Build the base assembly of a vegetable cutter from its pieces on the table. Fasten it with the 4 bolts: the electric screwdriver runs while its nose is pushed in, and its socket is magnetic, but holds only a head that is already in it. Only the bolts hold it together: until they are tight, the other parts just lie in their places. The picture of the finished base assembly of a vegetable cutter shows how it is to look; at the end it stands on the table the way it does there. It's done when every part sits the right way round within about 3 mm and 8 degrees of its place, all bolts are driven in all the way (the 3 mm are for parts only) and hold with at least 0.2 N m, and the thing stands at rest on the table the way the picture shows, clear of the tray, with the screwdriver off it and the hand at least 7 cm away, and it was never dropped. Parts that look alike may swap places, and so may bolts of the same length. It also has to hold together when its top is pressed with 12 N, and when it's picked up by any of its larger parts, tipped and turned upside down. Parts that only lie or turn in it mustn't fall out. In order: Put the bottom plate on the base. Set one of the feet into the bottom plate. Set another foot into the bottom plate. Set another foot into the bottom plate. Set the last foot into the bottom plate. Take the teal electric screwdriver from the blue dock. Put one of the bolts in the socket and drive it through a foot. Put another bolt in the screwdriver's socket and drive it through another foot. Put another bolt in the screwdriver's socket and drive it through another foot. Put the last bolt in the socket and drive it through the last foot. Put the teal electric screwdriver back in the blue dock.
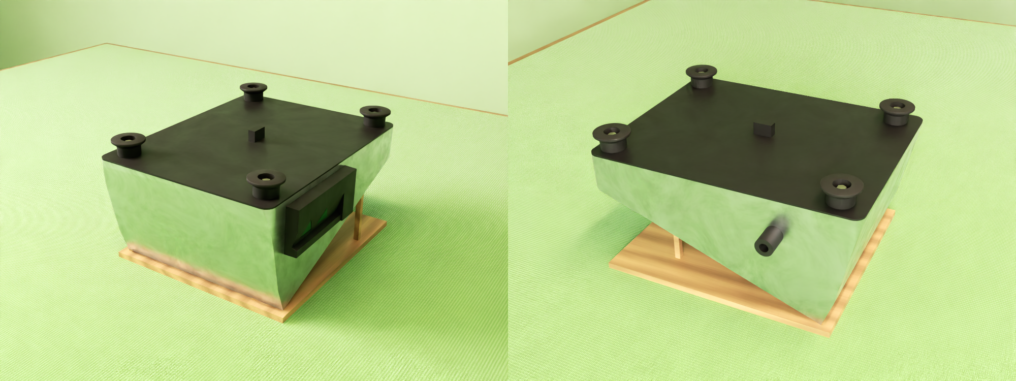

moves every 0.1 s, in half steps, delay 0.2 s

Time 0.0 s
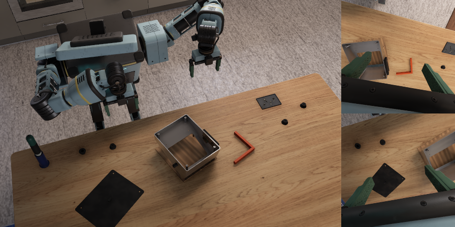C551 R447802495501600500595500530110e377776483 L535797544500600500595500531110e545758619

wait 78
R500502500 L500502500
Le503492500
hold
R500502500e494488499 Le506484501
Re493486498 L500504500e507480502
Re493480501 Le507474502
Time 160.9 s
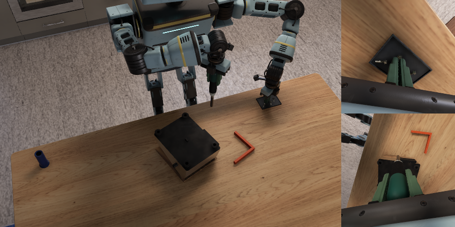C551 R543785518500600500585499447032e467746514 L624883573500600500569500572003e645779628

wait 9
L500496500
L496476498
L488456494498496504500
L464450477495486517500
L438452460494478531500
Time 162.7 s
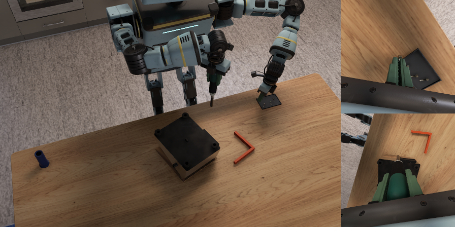C551 R543785518500600500584499447032e467746514 L609869564477597493552519583003e645777630

L412458440500470548500
L413454441502470547500
L413454441503474549500e496512460
L410456441505476552500
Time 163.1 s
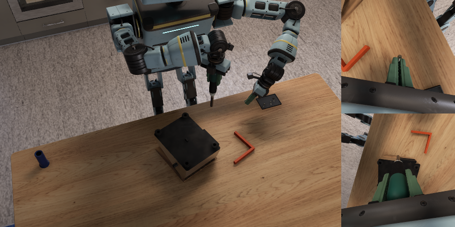C551 R543785518500600500585499447032e467746514 L589860551447583484522532592003e645778624

L412456440508476552500
L414454443510478551500
L414452443513482551500
L415452445513484551500
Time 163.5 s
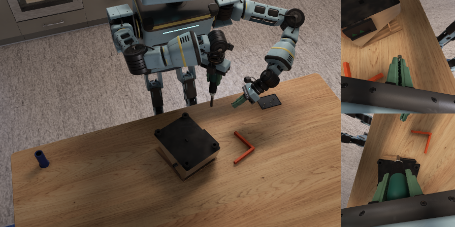C551 R543785518500600500585499447032e467746514 L570850538423560476493529595003e643783615

L417452446513486551500
L423454448513488548500e471552457
L441464460511492540500
L458476472508496527500
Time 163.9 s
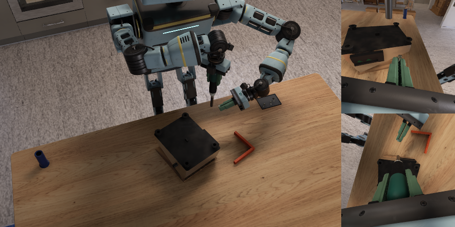C551 R543785518500600500585499447032e467746514 L551839526409530472474512596003e639793605

L472486484506498518500
L484490490504498512500
L493496495
hold
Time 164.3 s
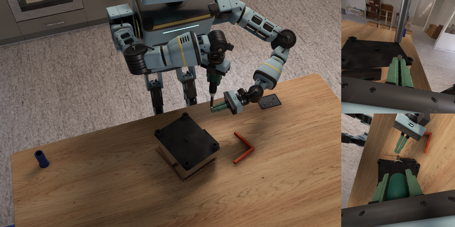C551 R543785518500600500585500447032e467746514 L543834521406514470470501595003e634801599

hold
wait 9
R501500502
R501508507
R500516513
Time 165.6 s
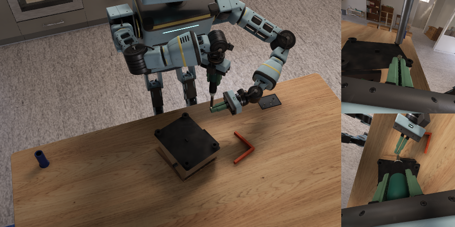C551 R543785518500600500584499447032e467746514 L542834520406513470470500595003e633802599

R502518512
R502516509
R501514507
R500514503 L500498500
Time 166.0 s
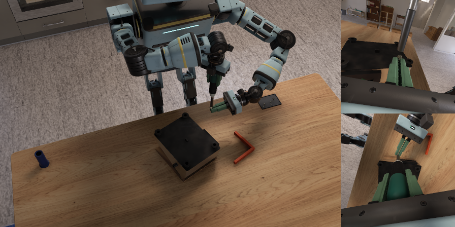C551 R543789520500600500584499447032e467748514 L542834520406513470470500595003e633802599

R500512500
R499510498
R500512500 L498496501498500501500
R500514500
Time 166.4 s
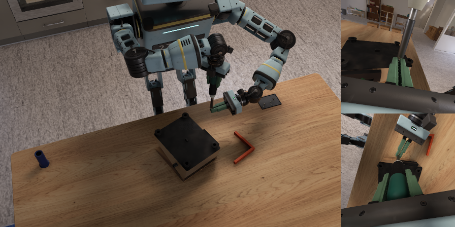C551 R543791521501600500585499447032e467750513 L543834520406514470470500595003e634801599

R500514500
R500512500
R500510500 L499494498
hold
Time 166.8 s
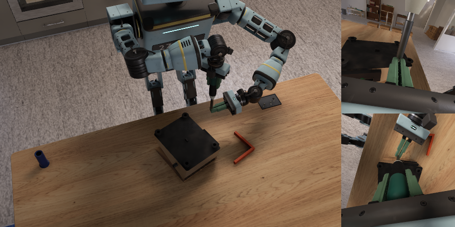C551 R543793521500600499584500446032e467750513 L542835521406514470470500595003e634801599

R501506502
R504506502
R504502502
R501496502
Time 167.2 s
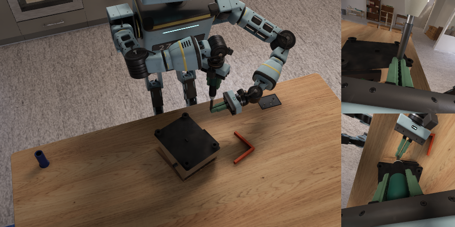C551 R543793521500600500585500447032e467751513 L542834520406514470470500595003e633802598

R501494502
R500494500
R501496502
hold
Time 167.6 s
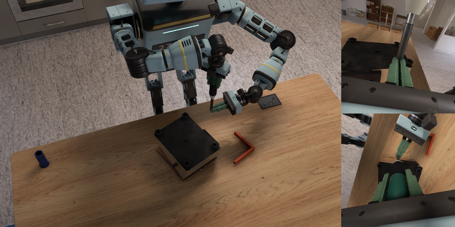C551 R543792521500600499584500446032e468750513 L542834520406513470470500595002e633802598

hold
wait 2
L500502500500500500515
L500502500500500500514
hold
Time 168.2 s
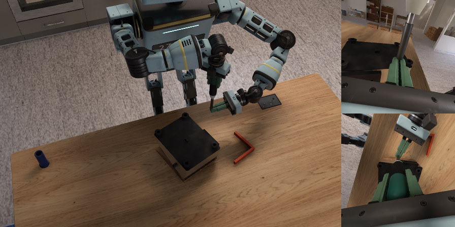C551 R543792521500600499584500447032e468750513 L542834520406513470470500595004e633802599

hold
hold
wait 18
R497486500 L512498506
R497470500 L531498511499500498503
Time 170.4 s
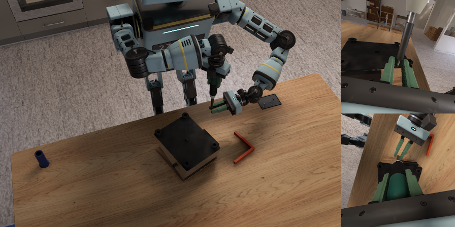C551 R544792521500600500585499447032e468750513 L542834520406513470470500595016e633802599

R484472502500494500500 L549504520494502489500
R459496507500486500500 L558514528488504479494
R435522508500478500500e437512478 L565526537480508465500
R416538510500472500500 L576540544473512450500e528448542
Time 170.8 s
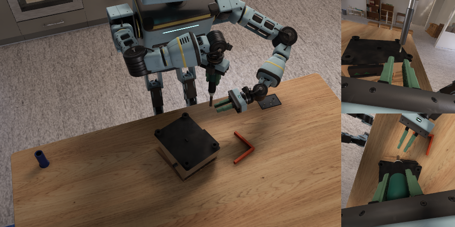C551 R541788521500600500586499449033e467748514 L550835523406517470470505595019e636800603

R413542513501472502500 L584548548470518442500
R419538513501474502500 L587544549468524441500
R436534510501478502500 L587548551473528440500
R455522508500484500500 L589546552474530441500
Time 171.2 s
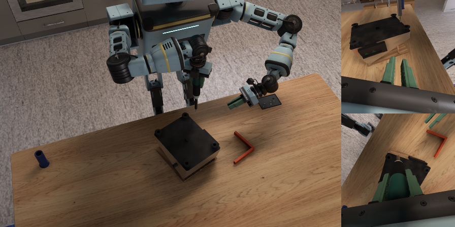C551 R523796524501600500595499467033e451753509 L567843533415545473488533594014e642790612

R472512504500490500500 L589546552478534443500e509468537
R484506502 L591546553481538444500
R491502502501498502500 L589544552485540446500
L591542553488544446500
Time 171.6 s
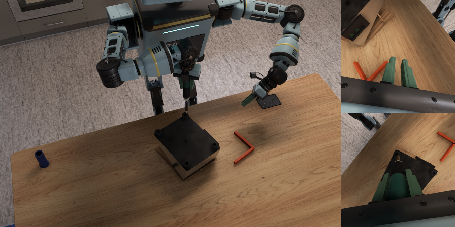C551 R514801525501600500598499478033e440757508 L587854544435574479528548583014e644782621

R500498500 L592542552491546446500
L592542552495548448500
L589540552500548452500
L588536550504548453500
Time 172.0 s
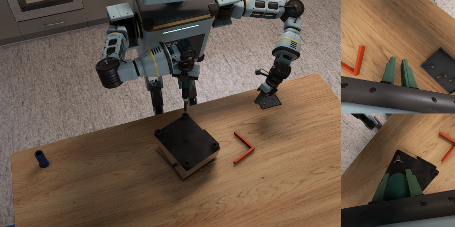C551 R514802525500600500598500478032e439758508 L607863556464593488570535563014e645779629

L575530543505542461500e501494507
L555522531506530472500
L535512518505520481500
L523508513503512488500
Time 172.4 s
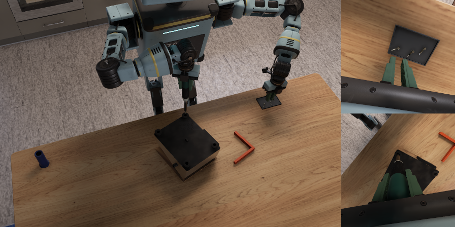C551 R514802525500600500598500478032e439758507 L625870566492600497593508535014e645778632

L511506507502506493500
hold
L500500500
hold
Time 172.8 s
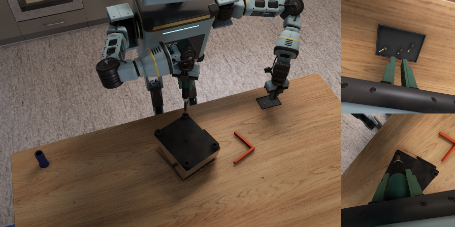C551 R514801525500600500598500478032e440758507 L629872568500600500596500528014e645778633

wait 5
R500502500
R500506500
R500508500
R500508500
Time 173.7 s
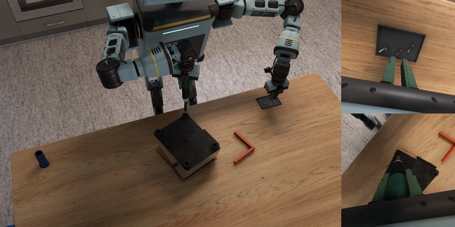C551 R514802525500600500598500478032e440758507 L629872568500600500596500528014e645778633

R498508501
R498510501
R500510500
R500510500
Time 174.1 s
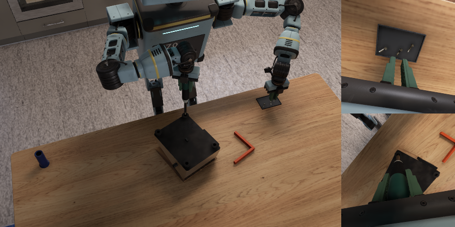C551 R514805525500600500598500478032e439760507 L629872568500600500596500528014e645778633

R501508502
R500506500
R500504500
R500502500
